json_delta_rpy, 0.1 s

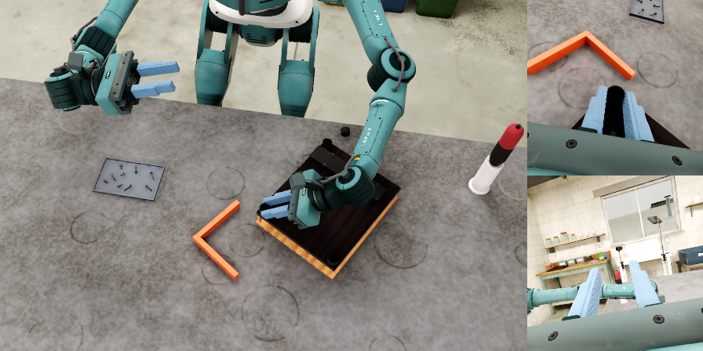R 565 -45 1138, -8 96 26, 100 9 0, 35. L 621 144 828, 1 -79 -61, -100 -1 -1, 21. Base. Camera 1177 222 1830, -53 -9 -84, -17 99 0

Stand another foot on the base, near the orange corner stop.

{"left": {"grip": 0.08}}
